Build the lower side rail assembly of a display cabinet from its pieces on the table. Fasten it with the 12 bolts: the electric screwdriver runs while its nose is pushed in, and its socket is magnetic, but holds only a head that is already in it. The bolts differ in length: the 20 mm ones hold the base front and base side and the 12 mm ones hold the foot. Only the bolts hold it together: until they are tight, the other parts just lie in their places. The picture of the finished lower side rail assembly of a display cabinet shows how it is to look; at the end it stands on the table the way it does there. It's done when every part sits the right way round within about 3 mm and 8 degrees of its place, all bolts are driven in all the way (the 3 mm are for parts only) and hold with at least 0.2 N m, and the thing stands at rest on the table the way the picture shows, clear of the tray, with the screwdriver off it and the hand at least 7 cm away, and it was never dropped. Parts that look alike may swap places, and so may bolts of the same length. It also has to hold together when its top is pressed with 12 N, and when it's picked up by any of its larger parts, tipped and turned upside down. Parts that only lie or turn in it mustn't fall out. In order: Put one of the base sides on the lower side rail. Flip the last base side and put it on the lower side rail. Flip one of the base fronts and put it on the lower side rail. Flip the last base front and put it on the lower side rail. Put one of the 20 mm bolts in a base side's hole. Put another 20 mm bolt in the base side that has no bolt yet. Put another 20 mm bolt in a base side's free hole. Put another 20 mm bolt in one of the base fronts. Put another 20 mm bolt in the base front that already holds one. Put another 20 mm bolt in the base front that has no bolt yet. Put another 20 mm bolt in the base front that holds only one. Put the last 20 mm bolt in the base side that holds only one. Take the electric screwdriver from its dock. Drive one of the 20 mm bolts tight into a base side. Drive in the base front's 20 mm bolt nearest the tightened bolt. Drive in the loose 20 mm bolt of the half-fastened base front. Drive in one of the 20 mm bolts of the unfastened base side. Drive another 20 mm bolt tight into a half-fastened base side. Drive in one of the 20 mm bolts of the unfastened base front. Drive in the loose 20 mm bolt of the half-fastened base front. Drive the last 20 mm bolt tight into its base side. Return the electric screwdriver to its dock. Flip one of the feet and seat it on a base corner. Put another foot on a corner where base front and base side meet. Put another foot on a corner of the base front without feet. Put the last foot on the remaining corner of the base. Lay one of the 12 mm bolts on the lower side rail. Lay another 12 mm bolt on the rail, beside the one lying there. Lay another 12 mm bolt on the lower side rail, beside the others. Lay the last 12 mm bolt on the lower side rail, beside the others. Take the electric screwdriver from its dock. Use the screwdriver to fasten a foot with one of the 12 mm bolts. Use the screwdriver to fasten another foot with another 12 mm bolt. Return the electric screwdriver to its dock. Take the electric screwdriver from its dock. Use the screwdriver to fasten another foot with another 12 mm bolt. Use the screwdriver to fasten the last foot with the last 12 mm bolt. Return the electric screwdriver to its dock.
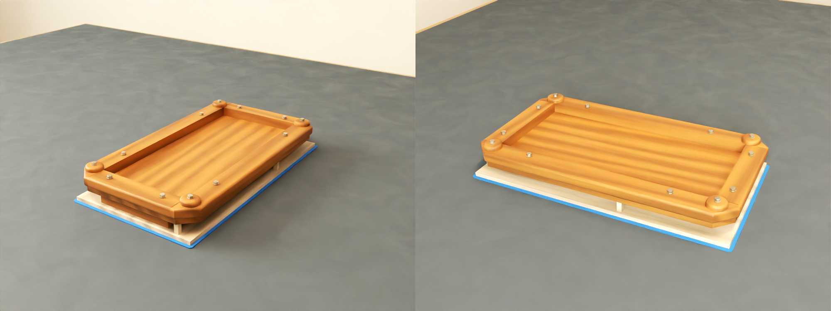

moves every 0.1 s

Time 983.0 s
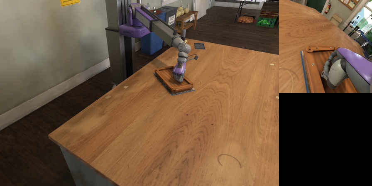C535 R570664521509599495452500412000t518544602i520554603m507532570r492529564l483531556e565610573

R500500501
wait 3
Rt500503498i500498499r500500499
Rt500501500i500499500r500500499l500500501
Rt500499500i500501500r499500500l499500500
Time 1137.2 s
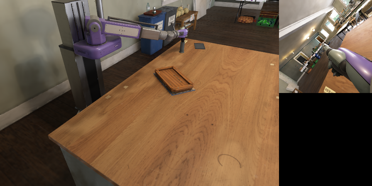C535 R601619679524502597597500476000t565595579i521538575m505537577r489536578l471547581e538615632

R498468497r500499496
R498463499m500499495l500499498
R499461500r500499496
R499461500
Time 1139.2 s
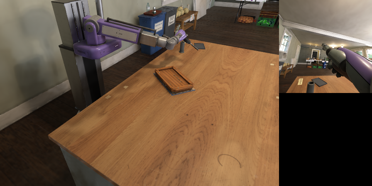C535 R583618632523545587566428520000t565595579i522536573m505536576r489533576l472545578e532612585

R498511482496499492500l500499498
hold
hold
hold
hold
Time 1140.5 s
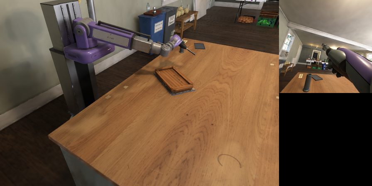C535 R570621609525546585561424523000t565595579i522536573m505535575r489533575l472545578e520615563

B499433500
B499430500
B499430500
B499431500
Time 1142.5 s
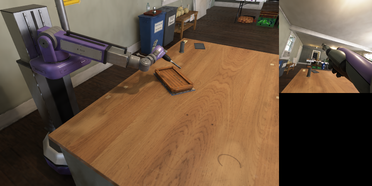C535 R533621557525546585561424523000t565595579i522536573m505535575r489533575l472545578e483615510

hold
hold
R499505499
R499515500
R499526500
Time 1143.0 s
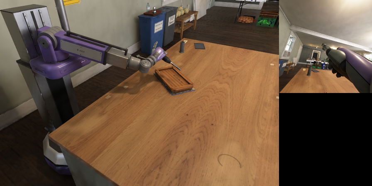C535 R533626557525546585561424523000t565595579i522536573m505535575r489533575l472545578e483617510

R499534500
R499535500
R499530500498500500500
R499522499
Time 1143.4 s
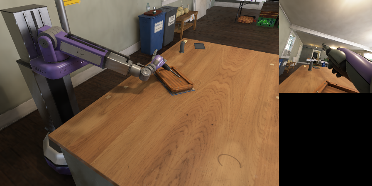C535 R534638557525546585561424523000t565595579i522536573m505535575r489533575l472545578e484629510

R498516499
R498508499
R499503499
hold
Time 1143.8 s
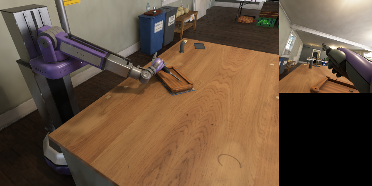C535 R534643557525546585561424523000t565595579i522536573m505535575r489533575l472544578e484633510

hold
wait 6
R499499500
R499502500
R500505500
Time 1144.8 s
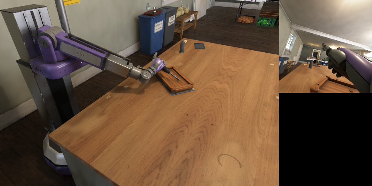C535 R534644557525546585561424524000t565595579i522536573m505535575r489533575l472544578e484634510

R501505499
R502503498
R503500498
R505499497
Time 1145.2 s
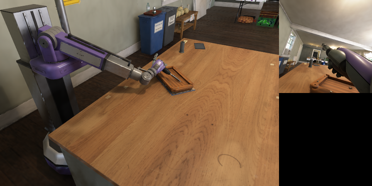C535 R535646557525546585561424524000t565595579i522536573m505535575r489533575l472544578e486636510

R507498495
R509498493
R510498493
R511498494
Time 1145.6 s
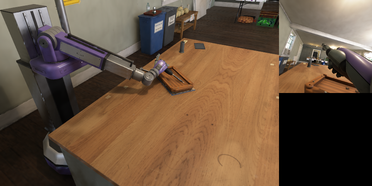C535 R539646554525546585561424524000t565595579i522536573m505535575r489533575l472544578e489636508

R511498494
R510499494
R509499495499502500500
R509498498499503500500
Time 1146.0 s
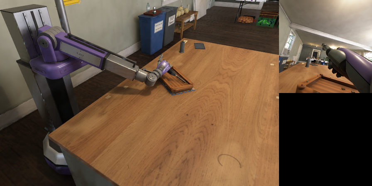C535 R543646552525547585561424523000t565595579i522536573m505535575r489533575l472544578e494636506

R509498501499505499500
R508498503499506499500
R508498504500506500500
R508498504500506500500
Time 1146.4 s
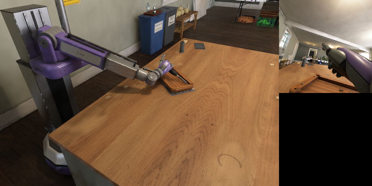C535 R548646553531547583562424519000t565595579i522536573m505535575r489533575l472544578e494636509

R508498503499506500500
R508499503499507499500
R509499503499507499500
R510498503500506500500
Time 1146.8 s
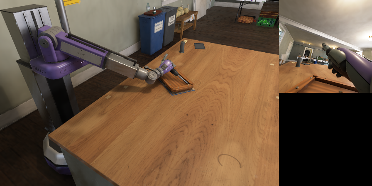C535 R552646555539547579563424514000t565595579i522536573m505535575r489533575l472544578e494636512

R510498502500506500500
R510498502499507500500
R509498503499507500500l500499498
R509498503500506500500
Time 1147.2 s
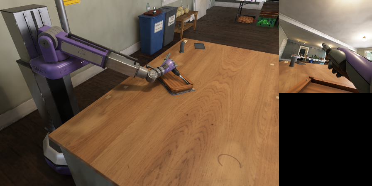C535 R557646556546547576565424508000t565595579i522536573m505535575r489533575l472544578e495636516

R508498501500505500500
R506498500499504499500r500499495
R505498500500503499500
R504498500500503500500
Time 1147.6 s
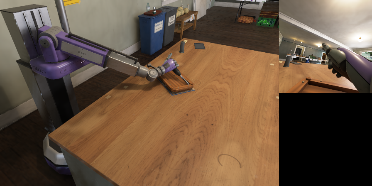C535 R560646556550547573565424504000t565595579i522536573m505535575r489533575l472544578e496636518

Rm500500495
hold
hold
hold
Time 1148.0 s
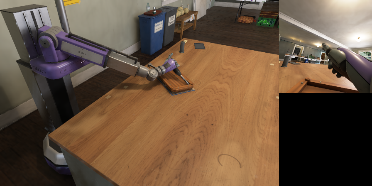C535 R561646556552547572565424503000t565595579i522536573m505535575r489533575l472544578e496636519

hold
hold
hold
R498500499498498502500
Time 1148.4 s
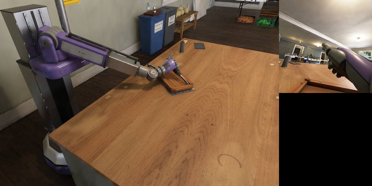C535 R561646556552547572565424503000t565595579i522536573m505535575r489533575l472544578e496636519

R497502499493495507500
R495504499489492512500m500500494
R494504499488491514500
R493504498488491513500
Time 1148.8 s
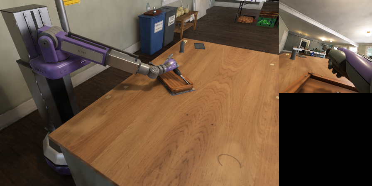C535 R559649556538561569574435518000t565595579i522536573m505535575r489533575l472544577e498630516

R493503497488491513500
R493503496488490514500
R493503496487491514500
R493503496487491513500
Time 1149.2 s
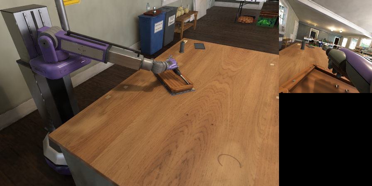C535 R556651555517577561581454537000t566595579i522536573m505535575r489533575l472544578e503621514

R493502496488491513500
R493501496488491513500
R493501496488491514500
R493500495488491514500
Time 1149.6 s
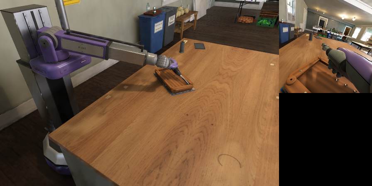C535 R552653553495588548582476553000t566595579i522536573m505535575r489533575l472544577e510613514

R493499495488491513500
R493499495488491513500
R493499495488491513500
R494498494488491513500
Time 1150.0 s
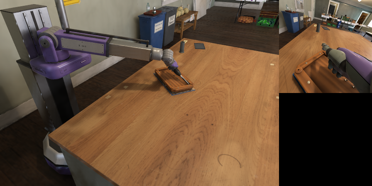C535 R549654551475591533577498563000t566595579i522536573m505535575r489533575l472544578e518606517

R494497494488490513500
R494497494488490514500
R494497494488491513500
R495496496490493511500
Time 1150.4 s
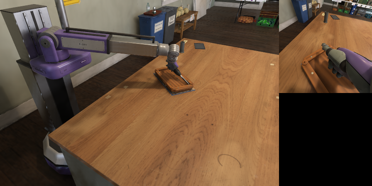C535 R546654548455588514567523571000t566595579i522536572m505535575r489533575l472544578e528602521

R497497498
R499498499498498502500
hold
R500498500
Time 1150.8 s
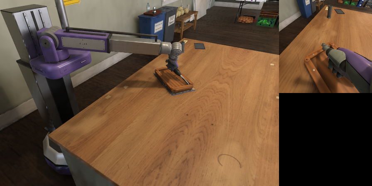C535 R545654546448585505561533572000t566595579i522536572m505535575r489533575l472544578e531601522

hold
hold
R499497499
hold
